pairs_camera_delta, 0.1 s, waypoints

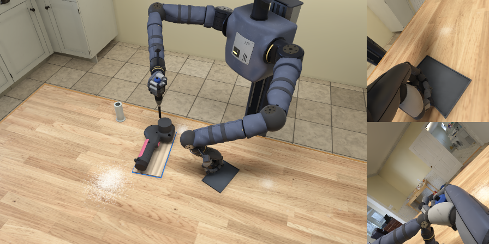R -64 -131 1148, 67 51 -53, -74 41 -53, 0, tips 37 65 102, 20 37 70, 6 36 70, -9 32 68, -21 29 65. L 126 213 1210, 1 84 54, -90 24 -36, 0, tips 18 -40 106, 20 -52 108, 6 -44 70, -10 -40 62, -21 -40 56. Base. Camera 1016, 0 -71 -70

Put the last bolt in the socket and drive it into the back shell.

R: position x=+0 y=+0 z=+0 rotation rx=+0.1 ry=-0.5 rz=+0.5 thumb thumb_x=-2 thumb_y=+9 thumb_z=-5 index index_x=+1 index_y=+6 index_z=-15 middle middle_x=+1 middle_y=+8 middle_z=-17 ring ring_x=-1 ring_y=+10 ring_z=-22 little little_x=+0 little_y=+10 little_z=-17 | L: position x=+0 y=-4 z=-4 rotation rx=+0.0 ry=+0.0 rz=-0.1 grip=+1 thumb thumb_x=+1 thumb_y=-12 thumb_z=-7 index index_x=+2 index_y=+11 index_z=-8 middle middle_x=+0 middle_y=+0 middle_z=-3 ring ring_x=+0 ring_y=+0 ring_z=-3 little little_x=+0 little_y=+0 little_z=+0 | base forward=+0 left=+0 turn_left=+0.0
